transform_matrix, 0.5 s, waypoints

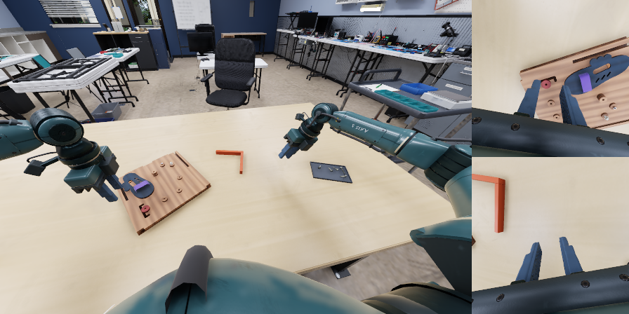R 537 -313 82, 17 35 -92, 16 -93 -33, 30. L 442 261 132, 0 0 -100, 100 -1 0, 32. Base. Head -12 42. Camera 111 -17 499, 73 -16 -67, -21 -98 0
right matrix: 0.972 0.159 0.174 0.537 0.090 -0.932 0.352 -0.313 0.218 -0.326 -0.920 0.082; gripper: 0.030
left matrix: 0.006 1.000 0.004 0.442 1.000 -0.006 -0.004 0.261 -0.004 0.004 -1.000 0.132; gripper: 0.032
base: 0.000 0.000 0.000
head: -0.211 0.729

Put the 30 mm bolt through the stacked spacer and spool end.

right matrix: 0.959 -0.281 0.028 0.498 -0.282 -0.958 0.055 -0.506 0.011 -0.061 -0.998 0.076
